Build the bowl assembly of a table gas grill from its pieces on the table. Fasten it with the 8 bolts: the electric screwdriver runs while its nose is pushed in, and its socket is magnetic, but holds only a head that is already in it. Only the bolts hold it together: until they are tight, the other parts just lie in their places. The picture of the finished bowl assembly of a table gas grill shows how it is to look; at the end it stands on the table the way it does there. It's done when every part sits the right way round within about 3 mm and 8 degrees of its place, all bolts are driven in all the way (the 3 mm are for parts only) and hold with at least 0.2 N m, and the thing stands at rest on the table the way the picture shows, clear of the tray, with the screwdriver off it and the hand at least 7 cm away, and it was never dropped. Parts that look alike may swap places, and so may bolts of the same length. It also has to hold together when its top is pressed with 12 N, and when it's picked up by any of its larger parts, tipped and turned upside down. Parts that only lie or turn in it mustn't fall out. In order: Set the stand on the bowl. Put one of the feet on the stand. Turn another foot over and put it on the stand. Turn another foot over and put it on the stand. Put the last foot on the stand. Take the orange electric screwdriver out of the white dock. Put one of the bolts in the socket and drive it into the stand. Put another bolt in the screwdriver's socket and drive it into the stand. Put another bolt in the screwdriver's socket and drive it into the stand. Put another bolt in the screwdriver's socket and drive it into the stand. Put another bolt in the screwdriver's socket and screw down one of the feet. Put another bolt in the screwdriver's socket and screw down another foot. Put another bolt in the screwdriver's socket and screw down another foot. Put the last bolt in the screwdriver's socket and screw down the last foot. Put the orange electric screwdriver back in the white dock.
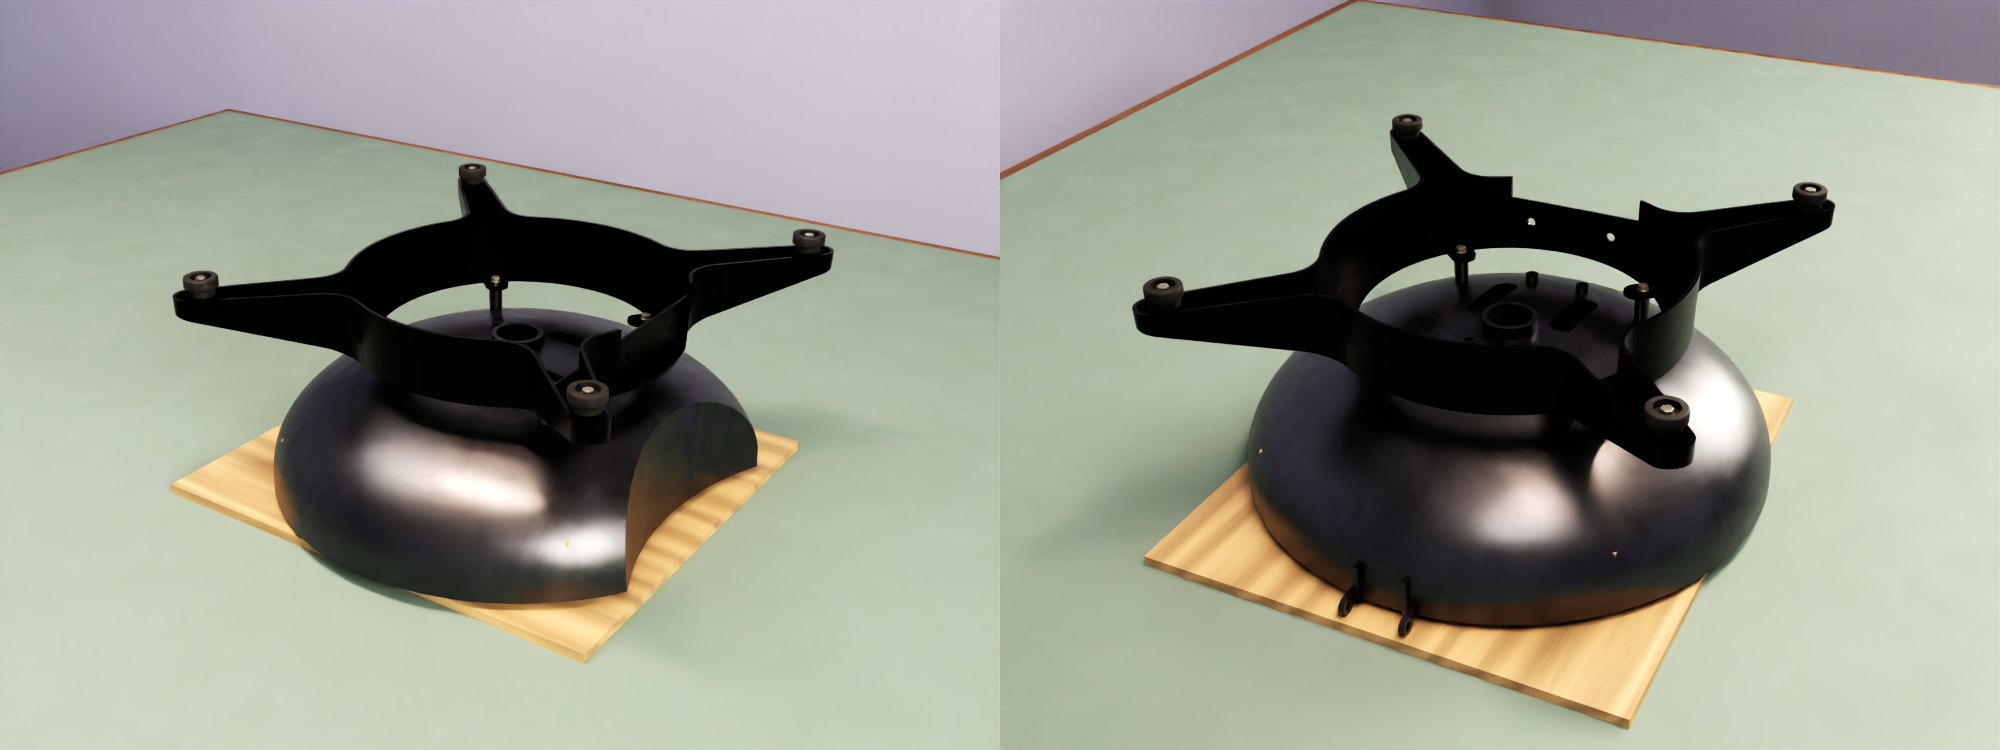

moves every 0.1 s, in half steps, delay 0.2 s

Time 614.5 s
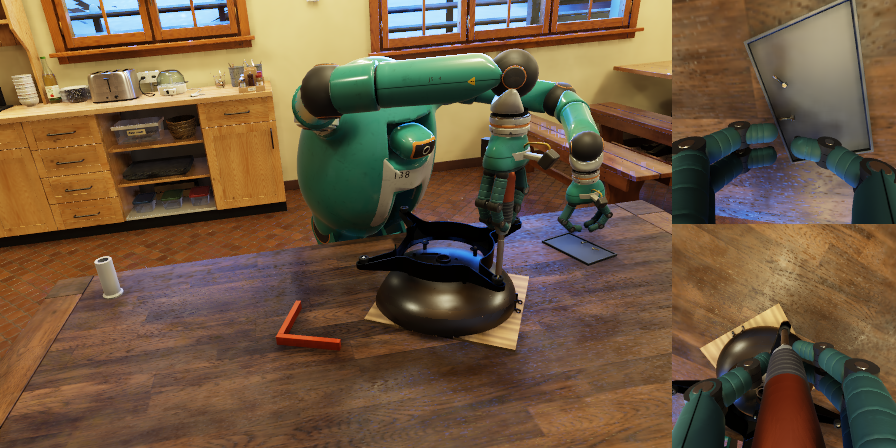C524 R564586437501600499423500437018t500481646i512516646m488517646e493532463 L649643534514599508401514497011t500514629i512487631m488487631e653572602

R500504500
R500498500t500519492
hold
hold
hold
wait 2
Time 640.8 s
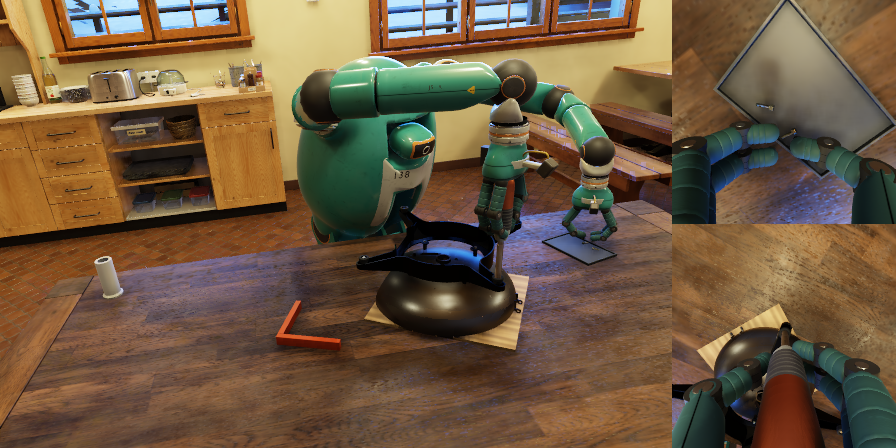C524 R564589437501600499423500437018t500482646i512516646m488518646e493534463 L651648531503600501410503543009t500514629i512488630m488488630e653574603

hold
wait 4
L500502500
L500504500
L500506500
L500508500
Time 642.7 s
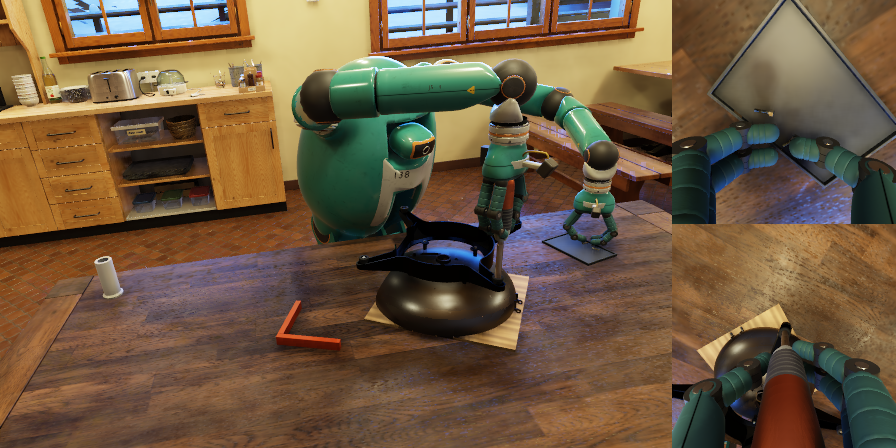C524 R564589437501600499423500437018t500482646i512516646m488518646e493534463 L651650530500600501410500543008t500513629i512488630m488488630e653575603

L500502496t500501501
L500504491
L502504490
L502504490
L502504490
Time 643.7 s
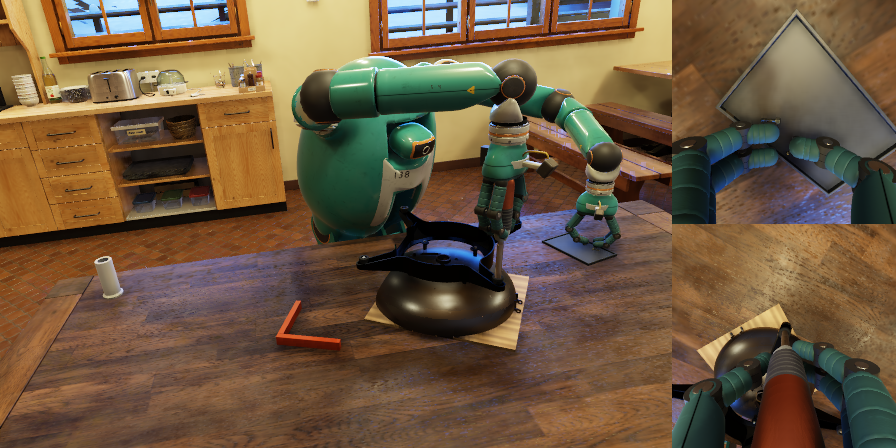C524 R564589438501600499423500437018t500482646i512516646m488518646e493534463 L651651527500600501410500543008t500513629i512488630m488488630e652576600

hold
Lt500500499
hold
hold
L500498500
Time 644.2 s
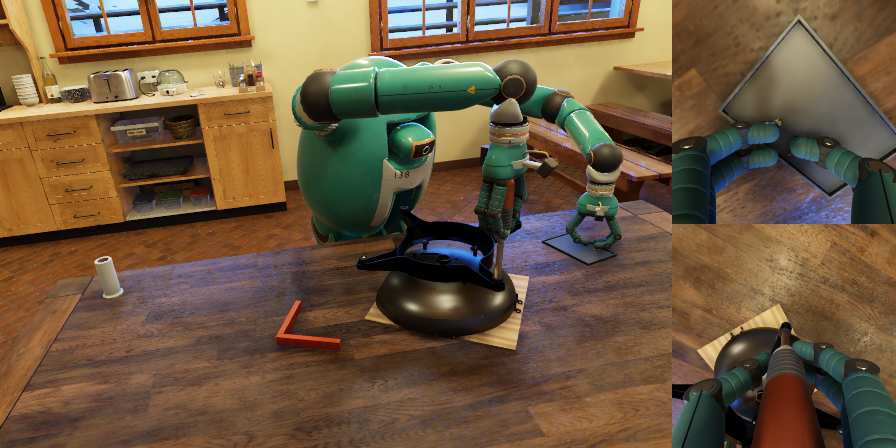C524 R564589437501600499423500437018t500482646i512516646m488518646e493534463 L651651526500600501410500543009t500514630i512488630m488488630e652576599

L500492500
L500484500499502498500
L498476505499504489500
L498474510499504483500
L496478511499504483500
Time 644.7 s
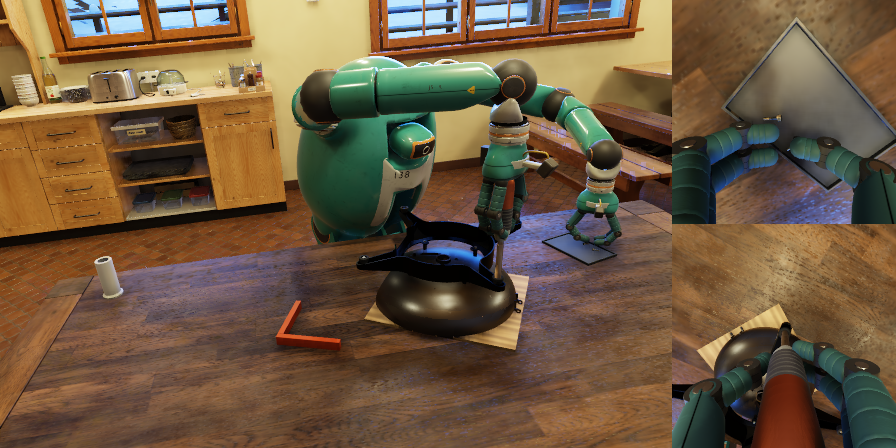C524 R564589437501600499423500437018t500482646i512516646m488518646e493534463 L651648527502600500410502544009t500514629i512488630m488488630e652575600

L499484507500504485500
L500490504501504488500
L499494503
L500498500501500497500
hold
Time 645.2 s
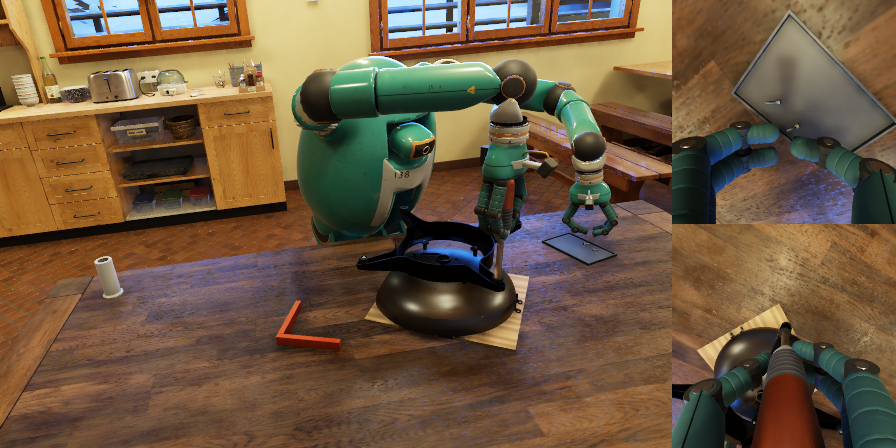C524 R564589437501600499423500437018t500482646i512516646m488518646e493534463 L651643529516599499413514547009t500514629i512488630m488488630e653572602

hold
hold
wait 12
L500488500
L500472500t500503500i500496500m500496500
L498460501499498503500t500506500i500493500m500493500
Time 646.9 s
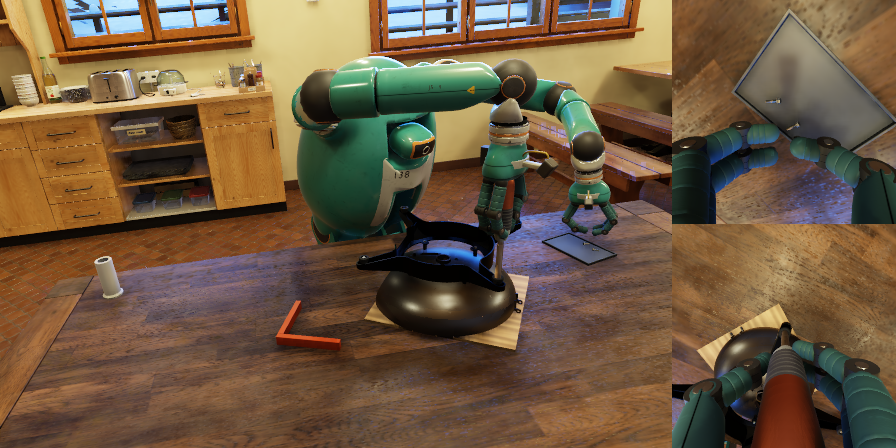C524 R564589437501600499423500437018t500482646i512516646m488518646e493534463 L651643529516599500413515547009t500514629i512488630m488488630e653571602

L494458501501496506500t500503500i500496500m500497500
L491462500501496506500t500510501i500490500m500491500
L491468500499494507500t500503500i500497500m500497500
L491472500500494509500t500510501i500491500m500490500
L491474500500494509500t500501500i500499500m500498500
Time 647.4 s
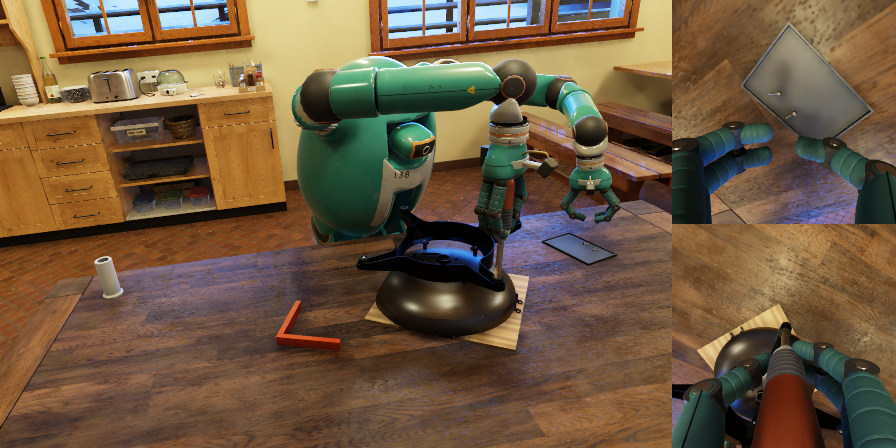C524 R564589437501600499423500437018t500482646i512516646m488518646e493534463 L650633530513599500412512546021t500519629i512482630m488482630e654567603

L491476500502494508500t500509501i500491500m500491500
L492476502502494508500t500501499i500499500m500499500
L492476502502494508500t500508502i500491503m500491503
R500512500 L492478502500494509500t500503502i500498502m500498502
L491482500499494507500t500506503i500491506m500491506
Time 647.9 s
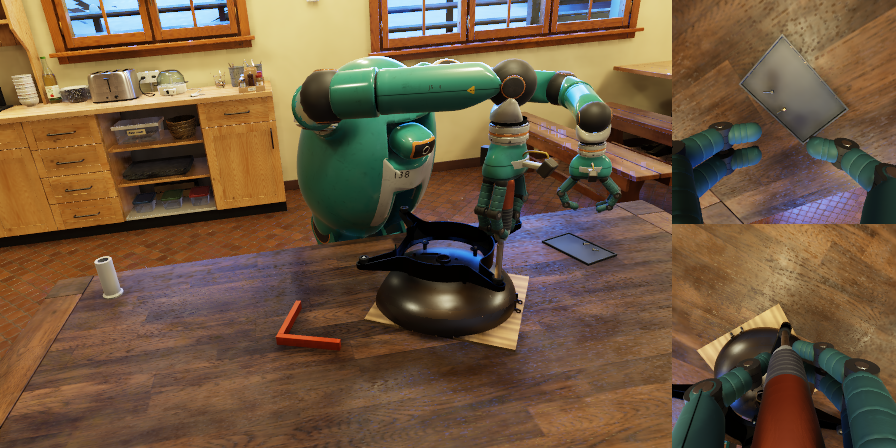C524 R564589437501600499423500437018t500482646i512516646m488518646e493534463 L647626530506600500409505540039t500529630i512473630m488473631e655564604

L494484501500496504500t500506504
L496488500502498504500t500510511i500490512m500490512
L497494499t500518512i500485510m500486510
L499498498t500520509i500481508m500481508
Li500485503m500485503
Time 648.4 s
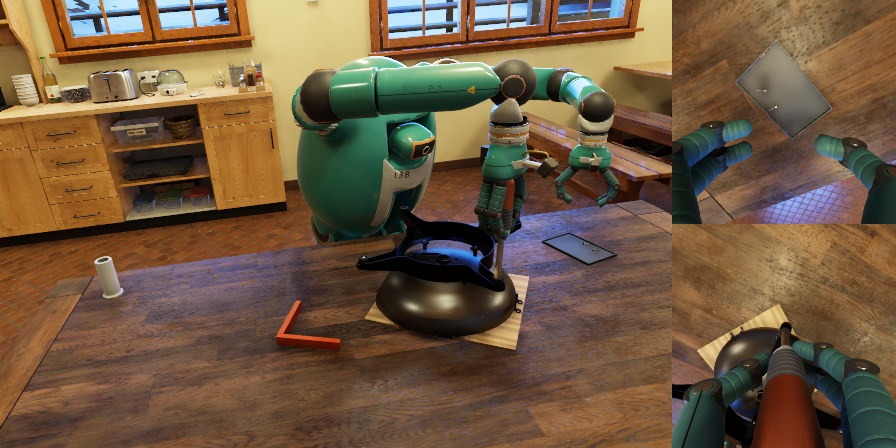C524 R564589438501600499423500437018t500482646i512516646m488518646e493534463 L645621531500600500407500536059t500538637i512462639m488462639e655562605

hold
Lt500503500
hold
hold
hold
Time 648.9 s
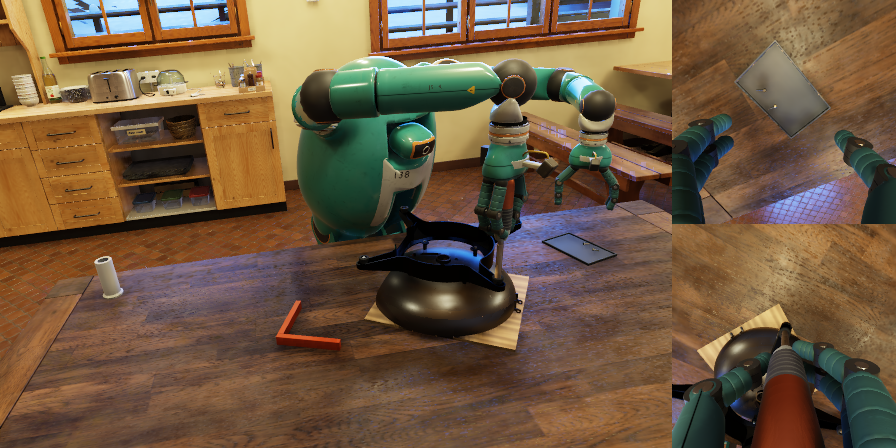C524 R564589438501600499423500437018t500482646i512516646m488518646e493534463 L645621531500600501407500536099t500559646i512442647m488442647e655562604

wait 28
Rm500482493
hold
hold
Ri500486494
hold
hold
Rt500521491m500481493
hold
hold
hold
hold
hold
hold
Rt500520491
hold
hold
Rt500521491
hold
hold
hold
hold
hold
hold
hold
Rt500520491 Lt500498500i500501500m500500499
L502504499t500489500i500509500m500509500
L503508501499498498500t500488500i500511500m500511500
L506514499500498496500i500511500m500512500
L509518500502500495500t500495500i500511494m500512494
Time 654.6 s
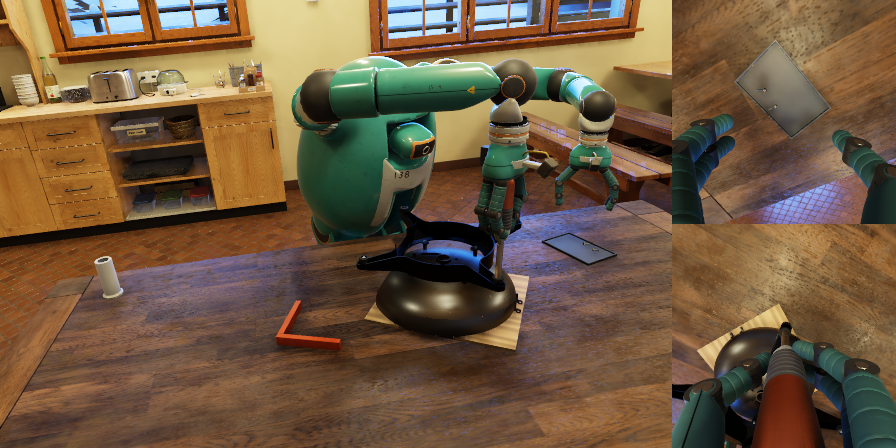C524 R564589438501600499423500437018t500482646i512516646m488518646e493534463 L645621531500600500407500536089t500553646i512447647m488447647e655562604

L511520499501500493500t500497499i500511490m500512489
L512522501500498491500t500496496i500513485m500512485
L512524501500498491500t500493492i500511489m500511489
L509524500501498493500t500492489i500510493m500510494
L507524501499500494500t500488487i500510498m500510498
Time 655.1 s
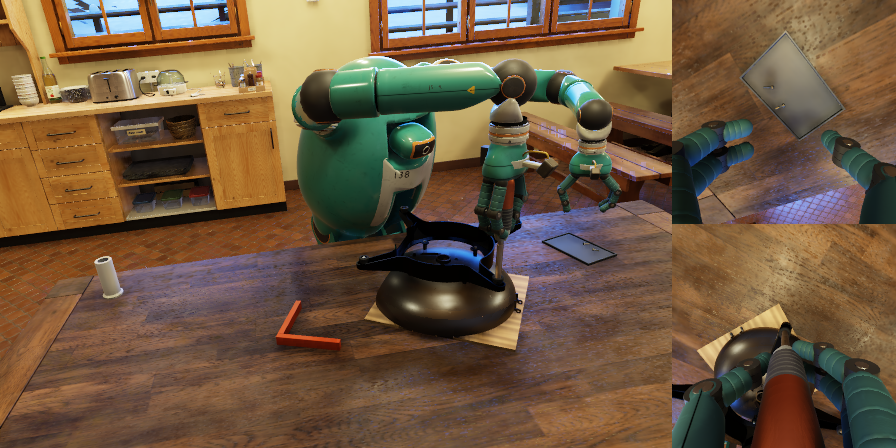C524 R564589438501600499423500437018t500482646i512516646m488518646e493534463 L648626531507600501407506535059t500543644i512467635m488467634e655564604

L509526500500500491500t500490491i500512499m500512499
Rt500521490 L510530502500498491500t500493495i500512500m500512500
L507536501501498493500t500495499i500510500m500507500
L504542500500500496500t500495500i500505500m500505500
L503546501t500495500i500503500m500503500
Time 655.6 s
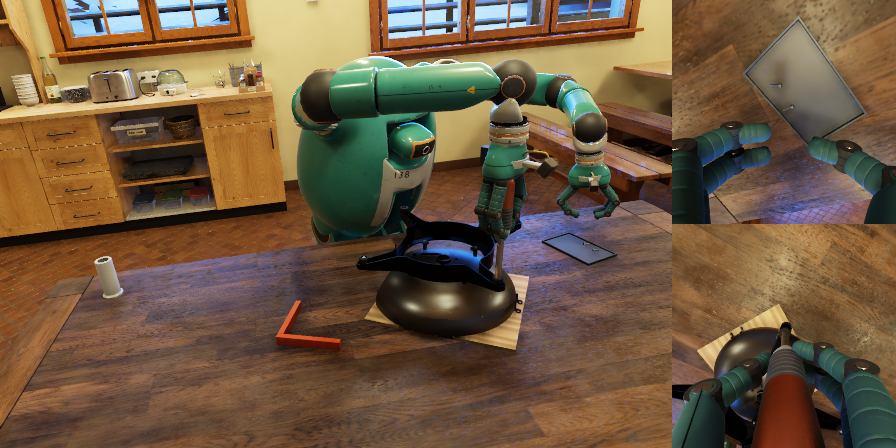C524 R564589438501600499423500437018t500482645i512516646m488518646e493534463 L650633532514599501407513534029t500529629i512483631m488483631e655567604

Ri500485494 L503540501499500498500t500488500
L504528498t500496499i500503499m500502499
L501516497t500491495i500508496m500508496
Lt500486491i500513493m500513493
Lt500483490i500513492m500514492
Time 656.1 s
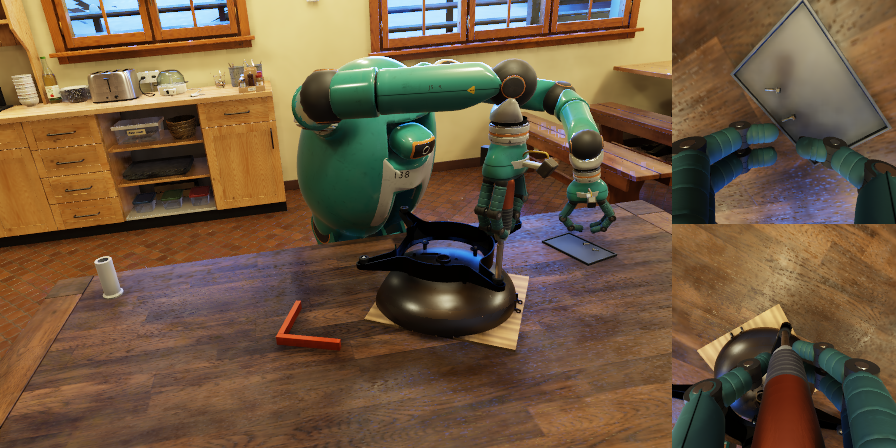C524 R564589438501600499423500437018t500482645i512516646m488518646e493534463 L651643532516599501407514534014t500519629i512488630m488487630e654571604

Lt500489495i500508496m500508496
Lt500506506i500490506m500490506
Lt500507507
Lt500507506
hold
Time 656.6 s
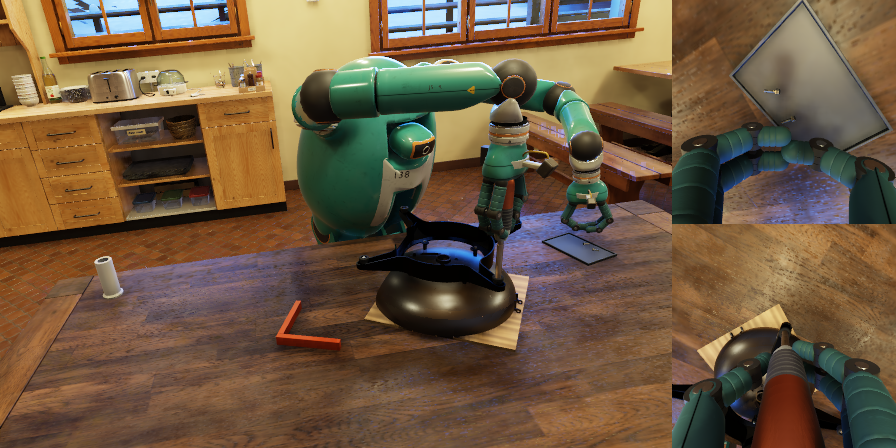C524 R564589438501600499423500437018t500482645i512516646m488518646e493534463 L651643532516599501407515534000t500509625i512495627m488494627e654572603

hold
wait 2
L502504499501500502500
L501508497500500504500
L502512495500500509500
L504518494500500513500
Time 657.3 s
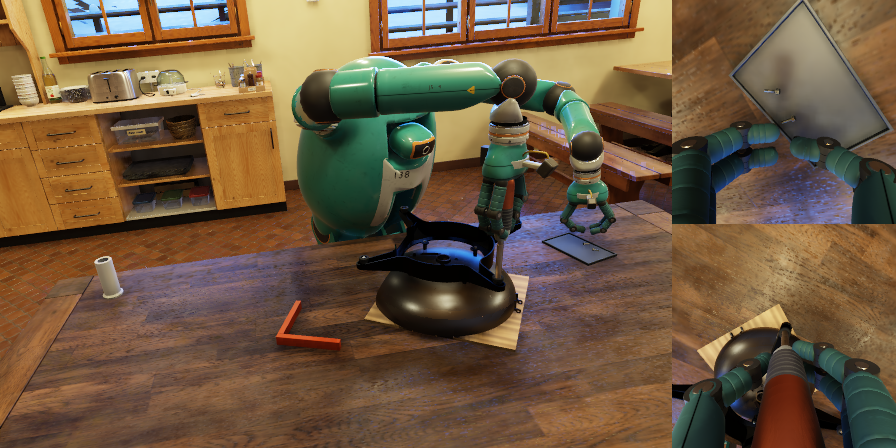C524 R564589438501600499423500437018t500482645i512516646m488518646e493534463 L651644532515599501407514534009t500514629i512488631m488488630e654572603

L504520494499500516500
L504518494499500516500
L504514494499500512500
L504512494499500507500
L500508496500500504500
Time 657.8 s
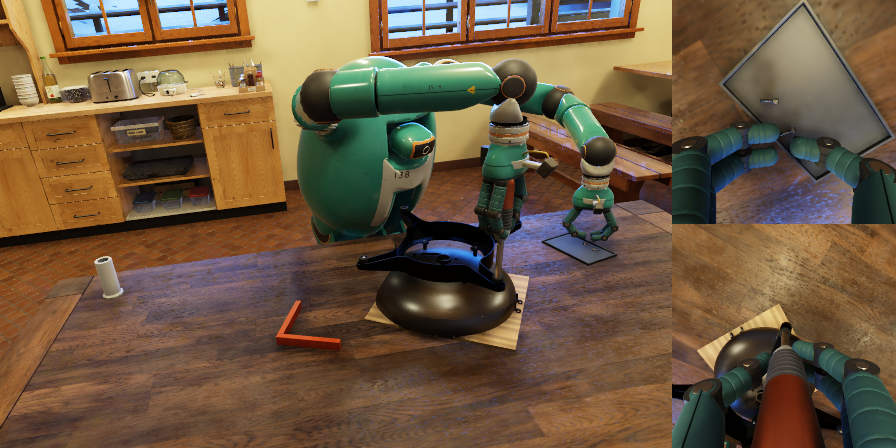C524 R564589438501600499423500437018t500482645i512516646m488518646e493534463 L651648530502600501406502534009t500514629i512488631m488488630e653574603

hold
L502502499
hold
hold
hold
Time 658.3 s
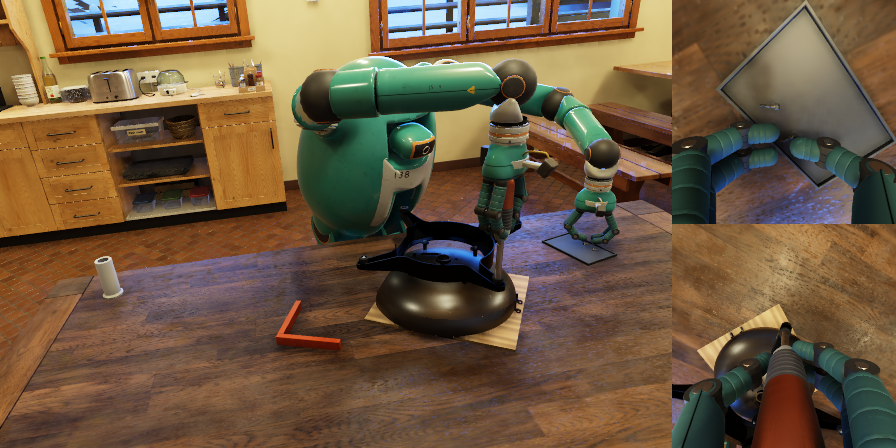C524 R564589438501600499423500437018t500482645i512516646m488518646e493534463 L651649530500600500406500534009t500514629i512488631m488488630e653575603

hold
L500502500
L500504500
L501506497
L501508497
hold
L500506500
L500506500
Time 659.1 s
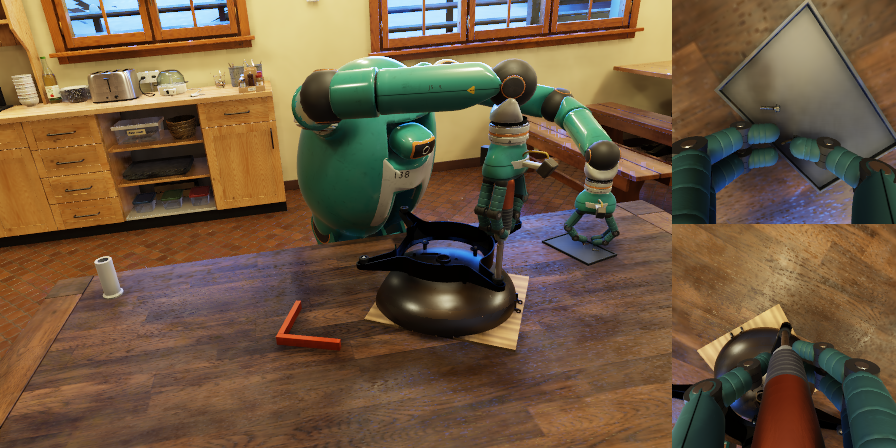C524 R564589438501600499423500437018t500482645i512516646m488518646e493534463 L651650530500600500406500534009t500514629i512488631m488488630e653576602

L502500499t500500501
L502500499
hold
hold
hold
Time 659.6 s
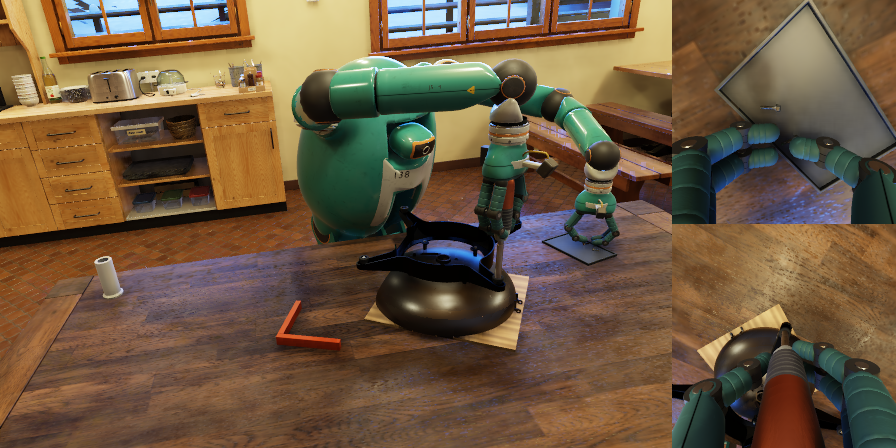C524 R564589438501600499423500437018t500482645i512516646m488518646e493534463 L651650530500600500406500534008t500513629i512488631m488488630e653576602

Lt500501501
hold
hold
L502502495
L503502492
L502502490
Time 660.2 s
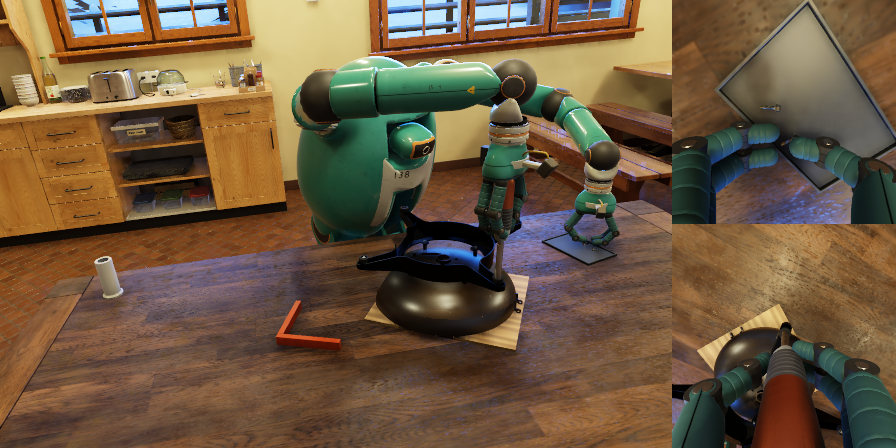C524 R564589438501600499423500437018t500482645i512516646m488518646e493534463 L651650530500600500406500534008t500513629i512488631m488488630e653576602

L504502489
L504502489
L504504489
L504502489
L505502491
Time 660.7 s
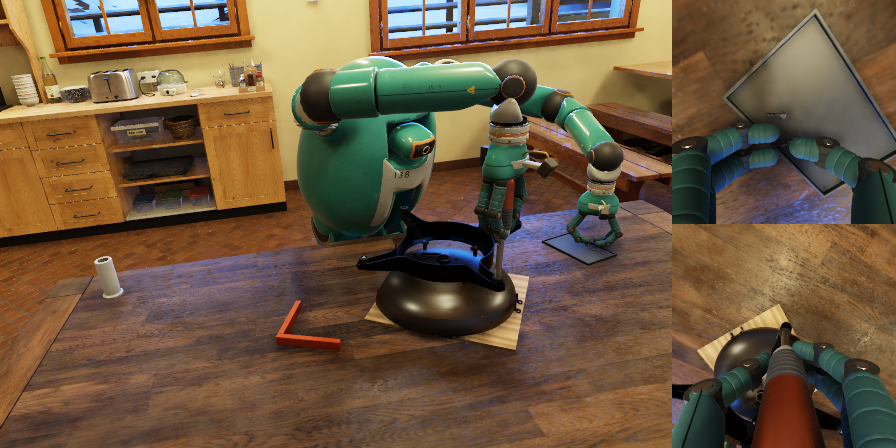C524 R564589438501600499423500437018t500482645i512516646m488518646e493534463 L652650527500600500406500534008t500513629i512488631m488488630e652576600

Lt500502501
hold
hold
Lt500501501
hold
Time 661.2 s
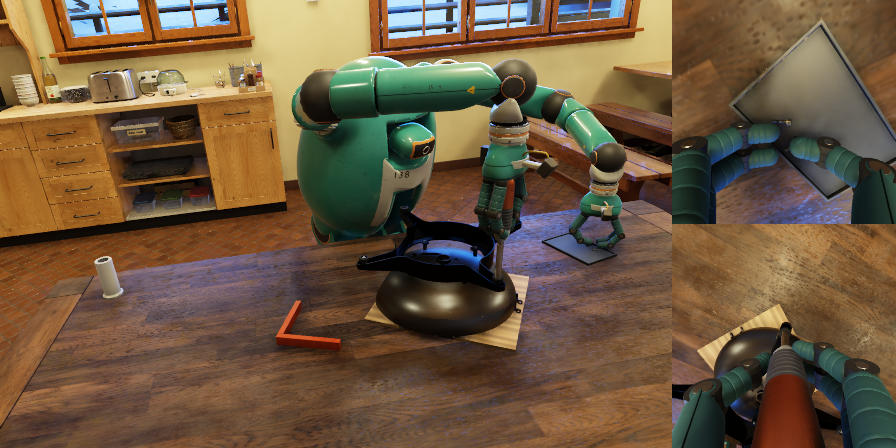C524 R564589438501600499423500437018t500482645i512516646m488518646e493534463 L653650526500600500406500534009t500514629i512488631m488488630e652576599

hold
L500498500
L502492499t500500501
L500484500500500496500
L498476505501500488500t500499499
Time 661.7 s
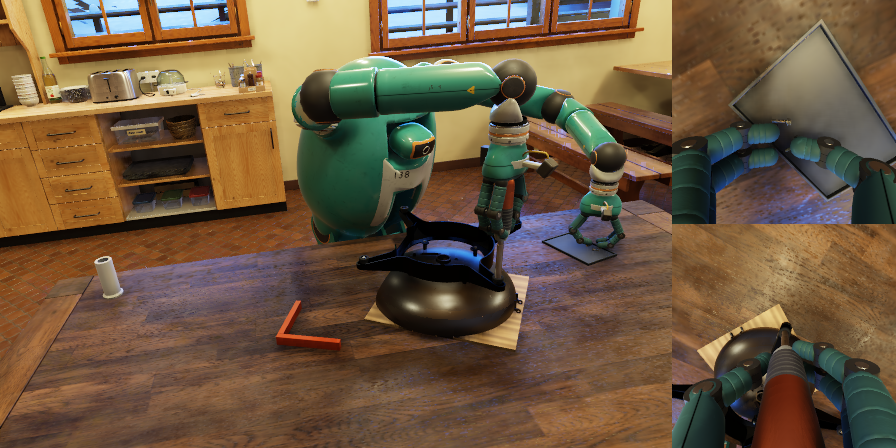C524 R564589438501600499423500437018t500482645i512516646m488518646e493534463 L653650526500600500406500534009t500514630i512488631m488488630e652576599

L497476508501500484500
L495478509501500482500
L496484506501500484500
L499490503502498490500
L499496503502500495500
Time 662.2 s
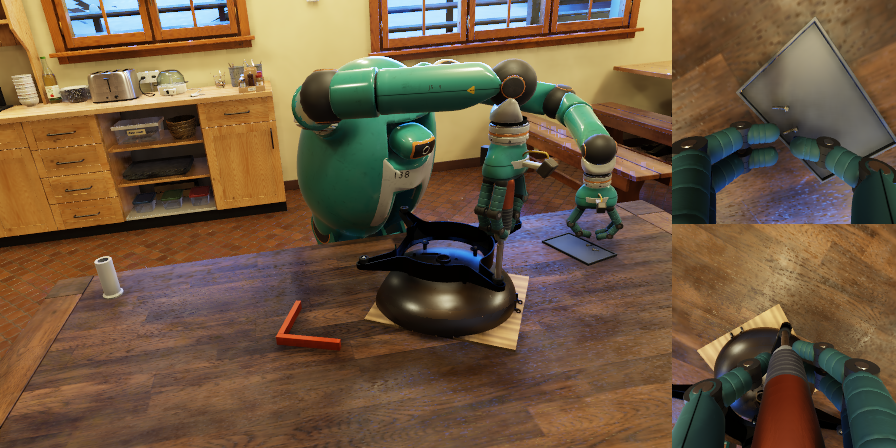C524 R564589438501600499423500437018t500482645i512516646m488518646e493534463 L652645528511599501406510534009t500514629i512488631m488488630e653573600

hold
hold
L501500497
hold
hold
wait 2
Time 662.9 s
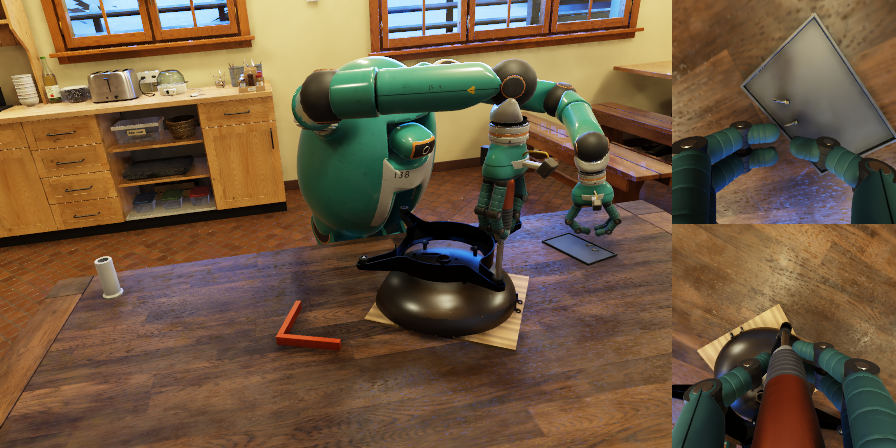C524 R564589438501600499423500437018t500482645i512516646m488518646e493534463 L652643528516599502407514534009t500514629i512488631m488488630e653572600

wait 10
L501504497499500503500
L503510497499500507500
L504518494500500513500
L503522492499500518500
L505522491499498516500
L504518494499500512500
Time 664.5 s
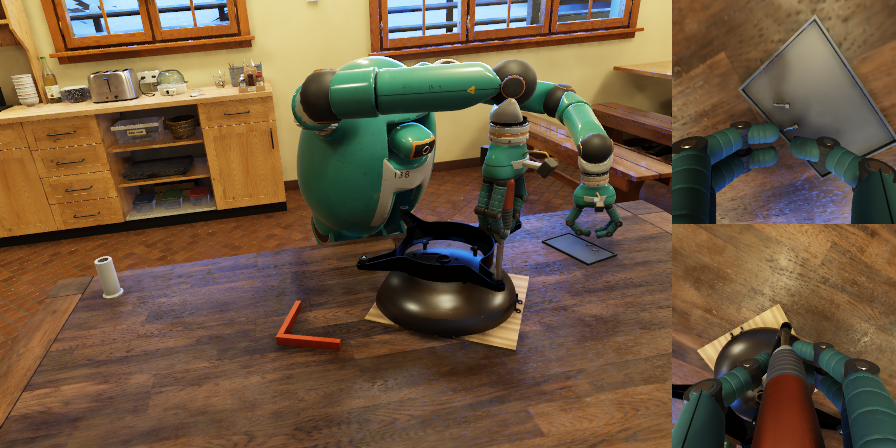C524 R564589438501600499423500437018t500482645i512516646m488518646e493534463 L652645528511599501406510534009t500514629i512488631m488488630e653573600

L502512495500500509500
L501508497
L502506499499500503500
hold
hold
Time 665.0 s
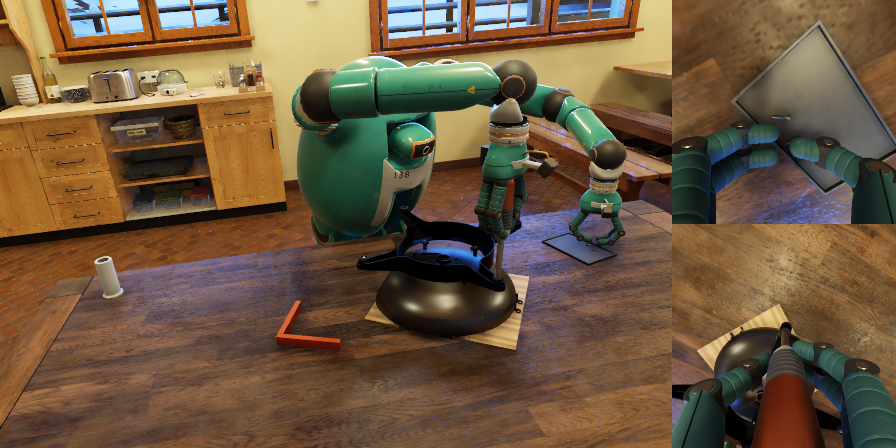C524 R564589438501600499423500437018t500482645i512516646m488518646e493534463 L653649526500600501406500533009t500514629i512488631m488488630e652575599

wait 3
L499504498
hold
L500506500
L502506499
L502506499
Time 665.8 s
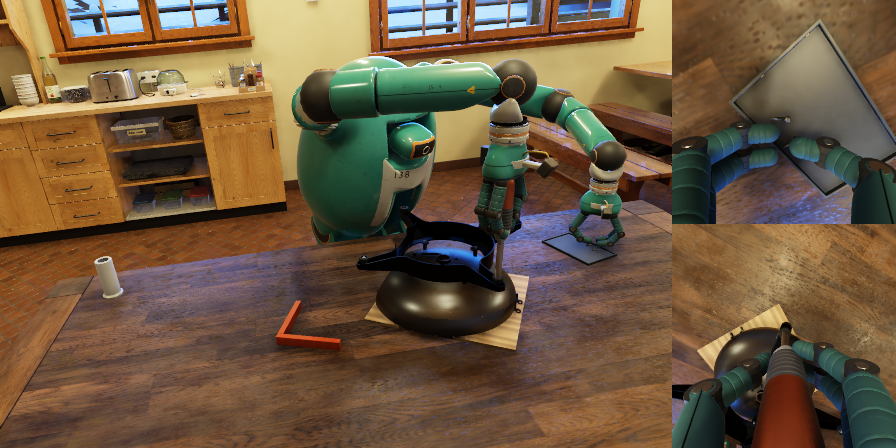C524 R564589438501600499423500437018t500482645i512516646m488518646e493534463 L653650526499600500406499533009t500514629i512488631m488488630e652576599

L502506499
L502506499
L500500500
Lt500501501
Rm500480492
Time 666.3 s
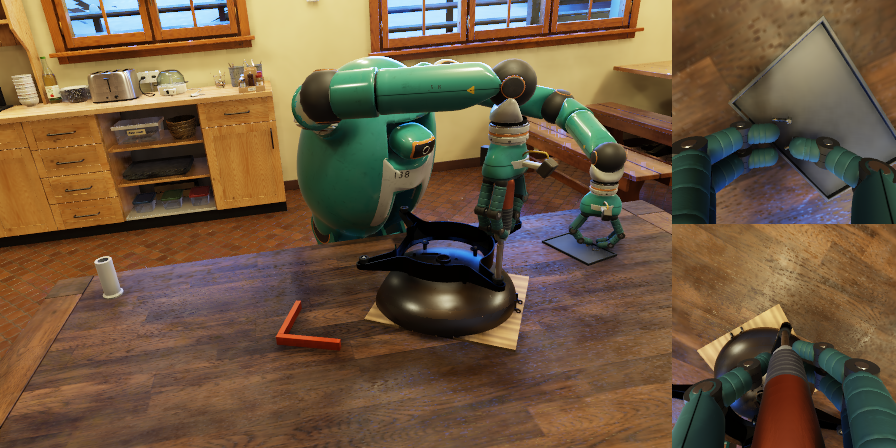C524 R564589438501600499423500437018t500482645i512516646m488518646e493534463 L653651526499600500406499533008t500513629i512488631m488488630e652576599

hold
hold
hold
Lt500500501
L500502500
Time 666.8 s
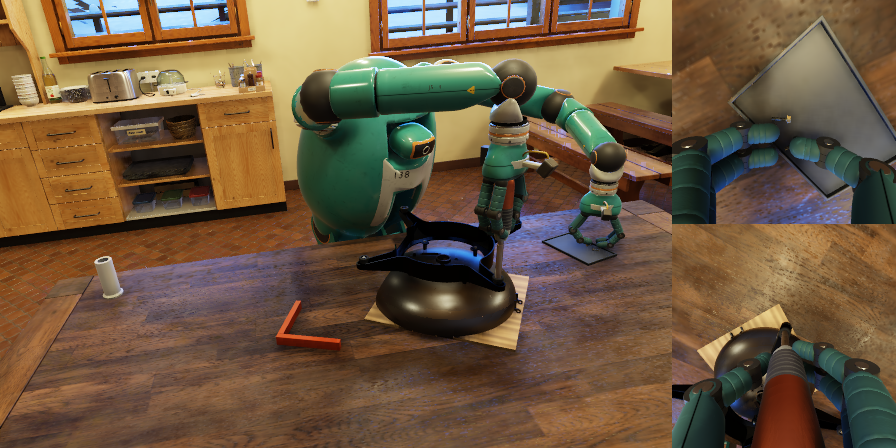C524 R564589438501600499423500437018t500482645i512516646m488518646e493534463 L653650526499600500406499533009t500514629i512488631m488488630e652576599

L500502504
L497504508
L497504508t500501501
L497502508
L497504508
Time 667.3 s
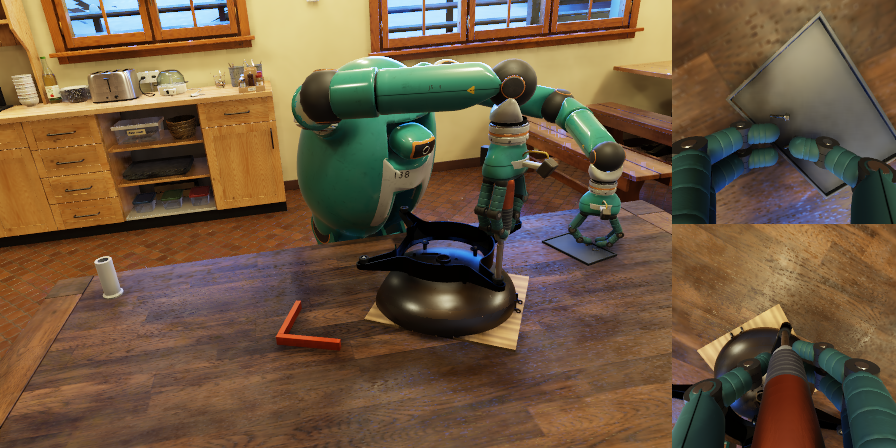C524 R564589438501600499423500437018t500482645i512516646m488518646e493534463 L653650527499600500406500533008t500513629i512488631m488488630e652576600

L497504508
L497502508
L499502507t500502501
hold
hold
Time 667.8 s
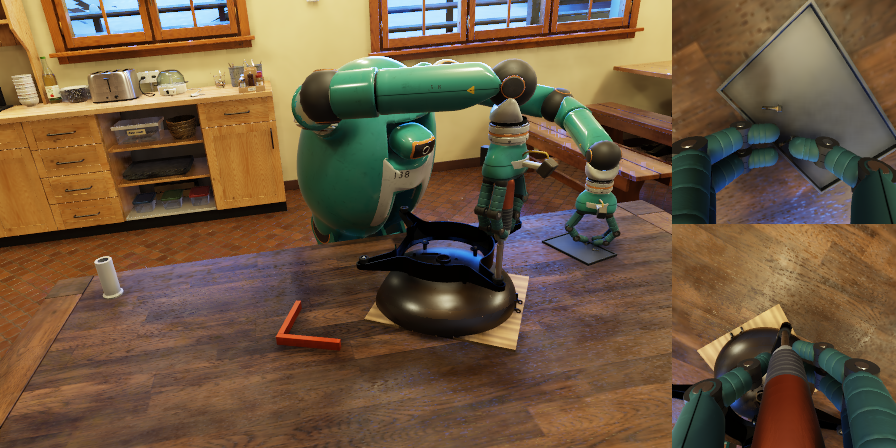C524 R564589438501600499423500437018t500482645i512516646m488518646e493534463 L652650530499600500406500533008t500513629i512488631m488488630e653576603

hold
hold
hold
hold
L499496498
L500488500501500497500
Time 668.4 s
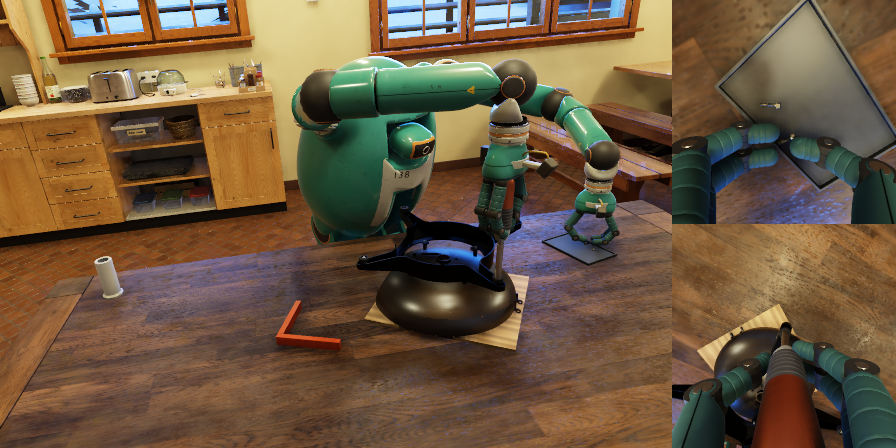C524 R564589438501600499423500437018t500482645i512516646m488518646e493534463 L652650530499600500406499533009t500514629i512488631m488488630e653576603

L499478503500496491500
L499472507502492486500t500499500
L495474509503490483500
L497480508503490483500
L496488506502492486500
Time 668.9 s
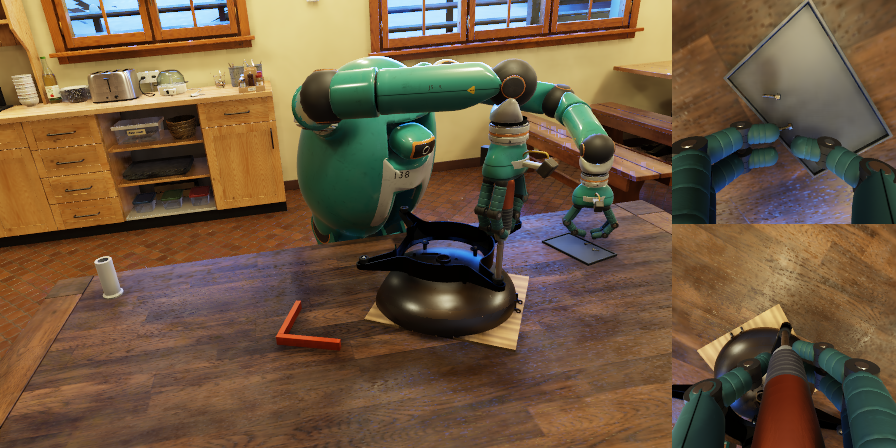C524 R564589438501600499423500437018t500482645i512516646m488518646e493534463 L651645531507600501405506530009t500514630i512488631m488488630e653573604

L497494503500496491500
L498498501
hold
hold
hold
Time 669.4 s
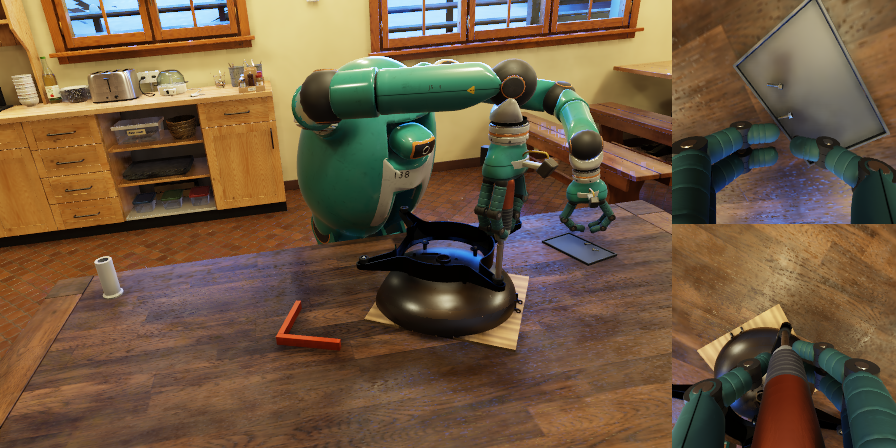C524 R564589438501600499423500437018t500482645i512516646m488518646e493534463 L651643533516599502404515526009t500514630i512488631m488488630e654571604

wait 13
L502500499501504502500
L504502498503514505500
L505502497502528510500
L506504495503542516500
L508504494501548517500
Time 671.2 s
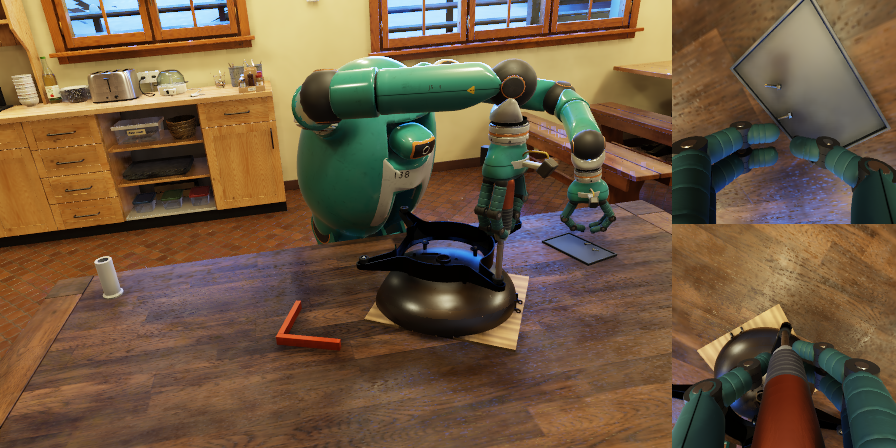C524 R564589438501600499423500437018t500482645i512516646m488518646e493534463 L651643533513599503406512533009t500514630i512488631m488488630e654571604

L508504494500542515500
L506504495501532511500
L505502496499522507500
L503500497499512503500
hold
